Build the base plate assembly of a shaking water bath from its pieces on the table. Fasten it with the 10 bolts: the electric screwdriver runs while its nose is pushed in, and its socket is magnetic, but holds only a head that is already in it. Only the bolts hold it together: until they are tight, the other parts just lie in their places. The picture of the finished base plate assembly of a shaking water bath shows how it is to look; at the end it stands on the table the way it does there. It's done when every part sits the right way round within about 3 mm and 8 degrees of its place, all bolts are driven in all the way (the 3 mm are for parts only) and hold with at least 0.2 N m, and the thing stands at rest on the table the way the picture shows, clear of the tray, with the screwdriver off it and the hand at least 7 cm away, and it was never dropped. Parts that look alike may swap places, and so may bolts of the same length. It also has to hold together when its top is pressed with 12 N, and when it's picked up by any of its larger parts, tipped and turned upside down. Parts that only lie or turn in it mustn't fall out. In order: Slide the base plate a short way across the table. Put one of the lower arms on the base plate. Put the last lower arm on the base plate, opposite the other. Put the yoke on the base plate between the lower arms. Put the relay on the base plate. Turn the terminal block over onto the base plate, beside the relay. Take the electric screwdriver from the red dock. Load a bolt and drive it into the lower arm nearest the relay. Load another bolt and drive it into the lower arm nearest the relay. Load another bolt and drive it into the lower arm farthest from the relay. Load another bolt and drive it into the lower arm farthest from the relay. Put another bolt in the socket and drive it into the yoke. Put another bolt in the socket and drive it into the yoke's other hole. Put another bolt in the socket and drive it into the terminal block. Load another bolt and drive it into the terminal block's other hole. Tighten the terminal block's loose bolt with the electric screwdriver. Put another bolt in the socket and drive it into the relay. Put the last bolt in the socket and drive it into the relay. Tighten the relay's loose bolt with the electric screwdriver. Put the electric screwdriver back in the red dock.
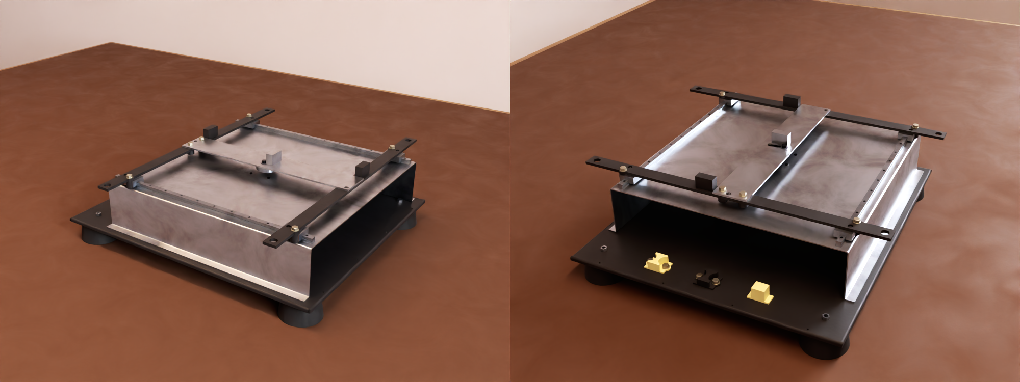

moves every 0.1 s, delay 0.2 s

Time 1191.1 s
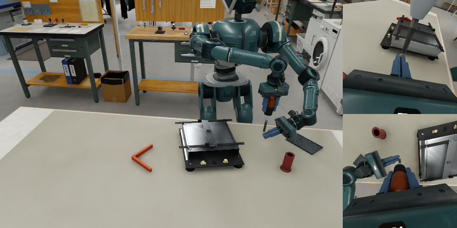C532 R607646483499600501401499489034e544590525 L607681483409539489488500599002e683640556

L500494502499500509500
L499495500
L500496500
L501498501
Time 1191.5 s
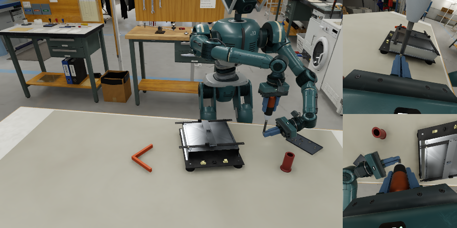C532 R607646483499600501401499489034e544590525 L607679483404526489488499599002e682643558

L501498501
L500498501
L499497501
L499497500
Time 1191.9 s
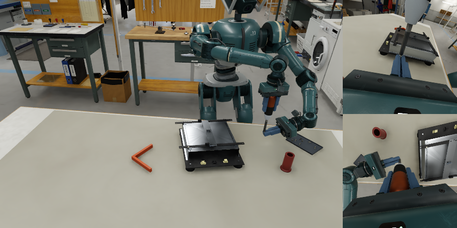C532 R607646483500600501401500489034e544590525 L607678484404526489488499599002e682643558

R500500500499500500500 L499496499
L500496499
R500501500500509500500e500496500 L500496499
R500502500500523500500 L500497500499500502500
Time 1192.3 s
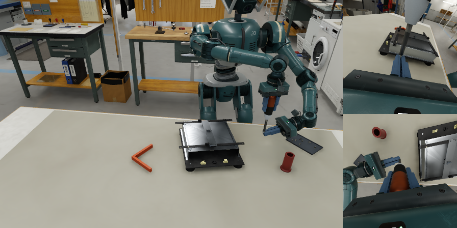C532 R607646483500600501401500489034e544590525 L606678484404527489488499599002e683643558

R499502500500534501500 L499497500499500504500
R499503500501539501500 L499498500500500505500
R500502500500540501500 L499498499499500507500
R500502501500540501500 L499498500499500508500
